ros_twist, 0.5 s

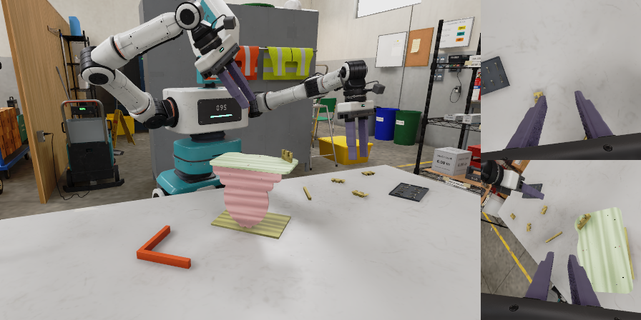R 472 -126 340, 16 57 -81, 28 -81 -52, 26. L 630 199 165, 17 0 -99, 0 -100 0, 50. Base. Camera 1147 -659 409, -77 58 -27, 60 80 0

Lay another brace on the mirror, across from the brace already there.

right_twist: {linear: {x: -0.063, y: 0.092, z: 0.058}, angular: {x: 0.43, y: 0.11, z: 0.12}}
right_gripper: {position: 0.026}
left_twist: {linear: {x: -0.053, y: 0.134, z: -0.138}, angular: {x: 0.00, y: 0.30, z: 0.00}}
left_gripper: {position: 0.050}
cmd_vel: {linear: {x: 0.000, y: 0.000}, angular: {z: 0.000}}
